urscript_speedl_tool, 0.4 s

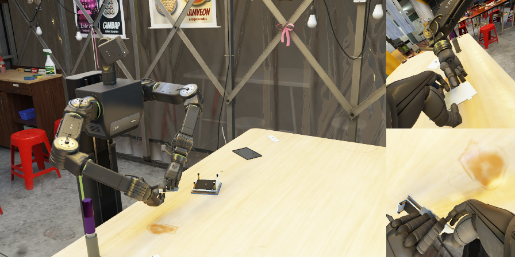R -162 737 1472, 28 -2 96, 7 100 0, 22, tips 12 22 104, 20 56 105, 5 57 105, -8 34 56, -18 33 50. L -141 740 1486, -25 97 7, 22 -1 98, 17, tips 14 -19 91, 14 -61 92, 5 -37 58, -8 -34 51, -18 -34 47. Base. Camera 837, -1 31 95, 100 5 0

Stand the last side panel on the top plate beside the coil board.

speedl(in_tool([-0.001, -0.001, 0.007, 0.00, 0.00, 0.00]), a=5) # right
rq_move(187) # right
set_thumb([0.000, 0.000, 0.000]) # right
set_index([0.000, 0.000, 0.000]) # right
set_middle([0.000, 0.000, 0.000]) # right
set_ring([0.000, 0.000, 0.000]) # right
set_little([0.000, 0.000, 0.000]) # right
speedl(in_tool([0.000, 0.000, 0.000, 0.00, 0.00, 0.00]), a=5) # left
rq_move(247) # left
set_thumb([0.000, 0.000, 0.000]) # left
set_index([0.000, 0.000, 0.000]) # left
set_middle([0.000, 0.000, 0.000]) # left
set_ring([0.000, 0.000, 0.000]) # left
set_little([0.000, 0.000, 0.000]) # left
set_base([0.000, 0.000, 0.000])
